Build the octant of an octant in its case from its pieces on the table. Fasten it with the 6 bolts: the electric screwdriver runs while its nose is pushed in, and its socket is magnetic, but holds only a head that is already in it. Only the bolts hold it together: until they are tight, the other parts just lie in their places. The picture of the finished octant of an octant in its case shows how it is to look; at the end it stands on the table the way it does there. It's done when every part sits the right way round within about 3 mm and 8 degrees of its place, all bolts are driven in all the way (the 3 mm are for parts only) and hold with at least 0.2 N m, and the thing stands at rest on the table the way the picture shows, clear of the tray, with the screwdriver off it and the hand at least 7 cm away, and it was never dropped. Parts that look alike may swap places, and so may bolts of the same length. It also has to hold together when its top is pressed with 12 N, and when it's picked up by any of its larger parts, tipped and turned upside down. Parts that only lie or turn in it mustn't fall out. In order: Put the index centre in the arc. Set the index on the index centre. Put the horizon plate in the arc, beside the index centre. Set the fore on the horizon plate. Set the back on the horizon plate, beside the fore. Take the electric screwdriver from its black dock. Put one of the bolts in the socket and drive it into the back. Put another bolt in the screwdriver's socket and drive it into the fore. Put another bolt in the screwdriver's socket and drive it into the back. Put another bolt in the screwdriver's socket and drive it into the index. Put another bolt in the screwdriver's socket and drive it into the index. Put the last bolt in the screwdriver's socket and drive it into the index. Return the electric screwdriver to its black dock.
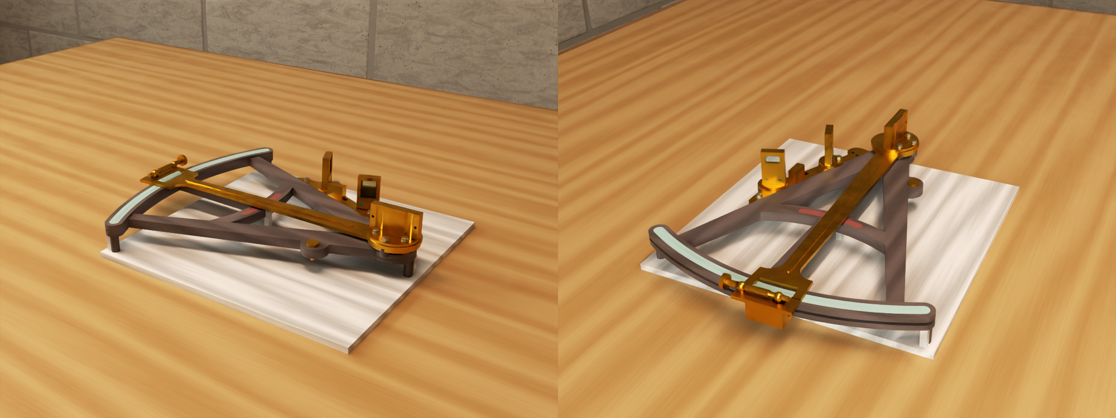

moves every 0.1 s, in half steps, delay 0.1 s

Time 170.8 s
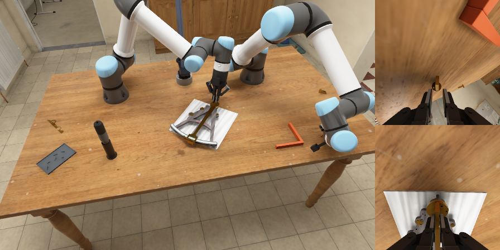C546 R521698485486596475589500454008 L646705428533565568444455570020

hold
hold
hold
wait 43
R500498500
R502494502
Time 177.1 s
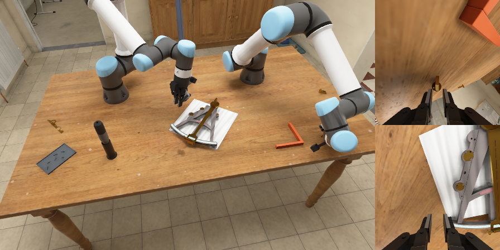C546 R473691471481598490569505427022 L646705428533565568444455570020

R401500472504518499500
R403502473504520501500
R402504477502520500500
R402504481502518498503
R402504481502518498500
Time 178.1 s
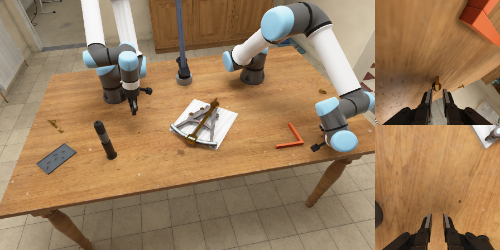C546 R415693458487599502537507408021 L646705428533565568444455570020

R398502490500520498500
R396502492500518498500
R396502494500518500500
R395504498500520500500
R395504498500520498500
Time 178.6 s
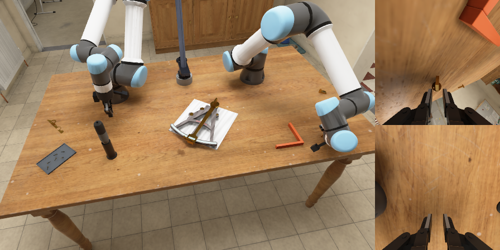C546 R387694457491599505520506402021 L646705428533565568444455570020

R397506498500518498500
R399508502498518500500
R397508504498518500500
R395506504498518500500
R397506504498520500500
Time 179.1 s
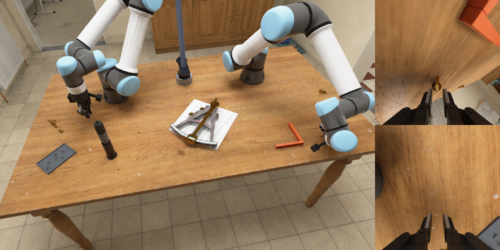C546 R359696457496600505503505400021 L646705428533565568444455570020

R399506502498520500500
R397506502498518500500
R397506504498518500500
R394508506498518502500
R398512506496518501500
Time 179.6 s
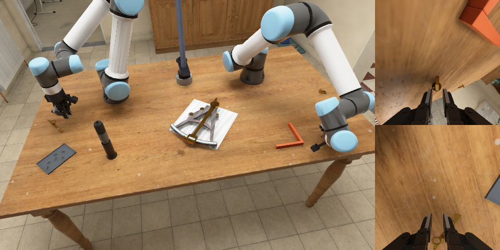C546 R331698459499600503484503401021 L646705428533565568444455570020

R404516509496518501500
R418520507498516502500
R435522503498512502500
R453524502498508502500
R468526500498506502500
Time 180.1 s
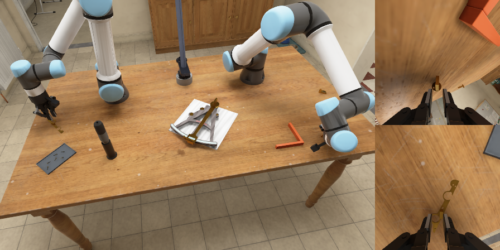C546 R309703461500600501471501404021 L646705428533565568444455570020

R484520498
R496514499
R500508500
hold
hold
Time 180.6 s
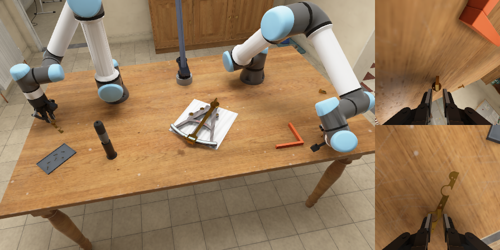C546 R306707461499600500469500405021 L646705428533565568444455570020

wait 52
R500500498
R503502494
R503506492
R503508496500498498500
R502512498
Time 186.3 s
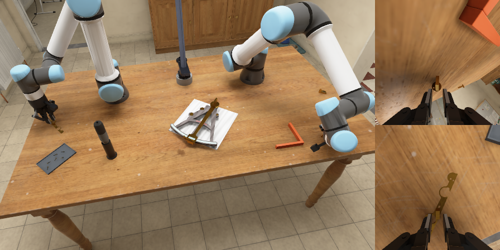C546 R307708460499600500469500405021 L646705428533565568444455570020

R500514500500500500500
R500512500
R500508500
R500506500500500500479
hold
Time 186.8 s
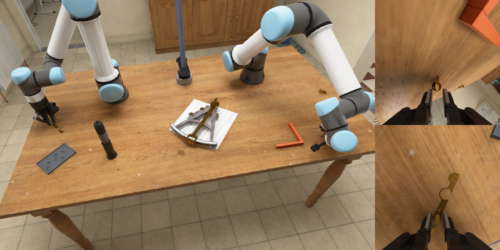C546 R307711459500600500469500405021 L646705428533565568444455570020

hold
hold
hold
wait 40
R500494500
R502488500
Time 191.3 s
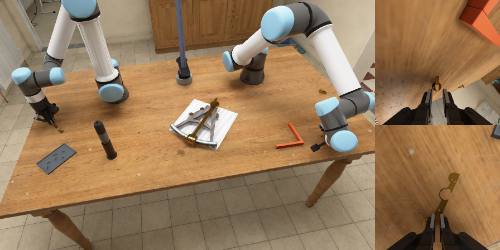C546 R307711459500600500469500405007 L646705428533565568444455570020

R508482499500498500500
R517476496500496500500
R533472492500492500500
R552474491500490500500
R574482490500486500500
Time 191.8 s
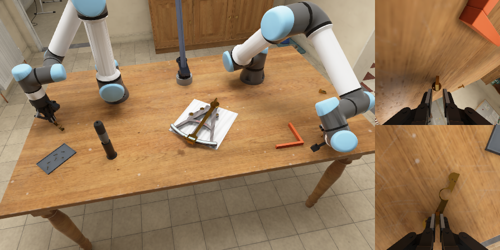C546 R311706459499600500473500404007 L646705428533565568444455570020

R591488486500482498500
R599492483500478498500
R599494483500478498500
R601496483500478498500
R603498486500478498500
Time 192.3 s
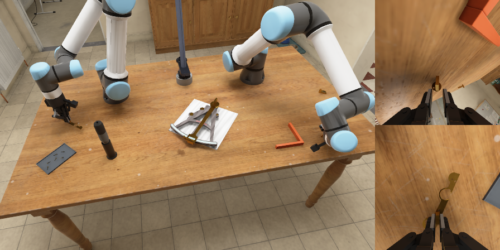C546 R335702455499600500490500401007 L646705428533565568444455570020

R601496485500478498500
R601496487500478498500
R604494490500478498500
R606494492498478498500
R606494492499478496500
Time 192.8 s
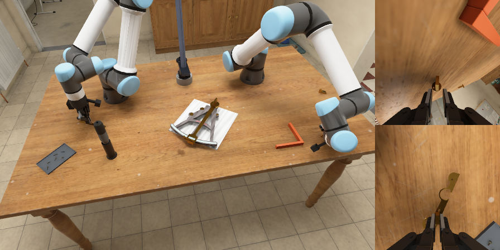C546 R364701451498600501511501401007 L646705428533565568444455570020

R604496494501480496500
R605494496500478498500
R607494498500478498500
R605492500501478496500
R602492504501478496500
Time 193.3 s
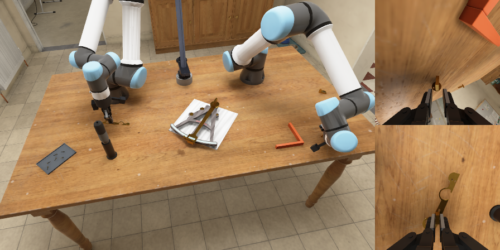C546 R393700450498600501531501405007 L646705428533565568444455570020

R600494506498478498500
R604496508498478498500
R603498512501478496500
R605498514501478496500
R605498514500478498500
